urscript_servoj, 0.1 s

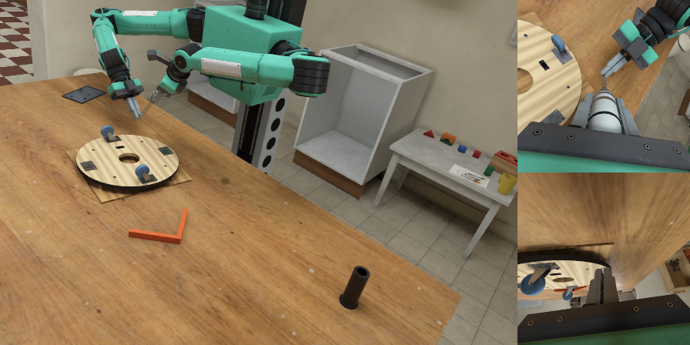R joints 71 57 -84 121 -79 47 -37, 476 -102 83, 0 71 -70, -100 0 0, 2. L joints 109 38 -106 120 -71 44 20, 472 1 198, 0 -59 -81, -82 -46 34, 35. Torso joints 533. Base. Camera 1305 999 752, -71 -47 -52, -63 75 19
servoj([1.2378, 0.9887, -1.4713, 2.1101, -1.3837, 0.8233, -0.6409]) # right
rq_move(251) # right
servoj([1.8960, 0.6575, -1.8445, 2.0991, -1.2342, 0.7655, 0.3563]) # left
rq_move(174) # left
set_torso([0.533])
set_base([0.000, 0.000, 0.0000])

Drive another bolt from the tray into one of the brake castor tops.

servoj([1.2371, 0.9895, -1.4713, 2.1104, -1.3834, 0.8227, -0.6421]) # right
rq_move(254) # right
servoj([1.8417, 0.6811, -1.8425, 2.1033, -1.2553, 0.6998, 0.3234]) # left
rq_move(255) # left
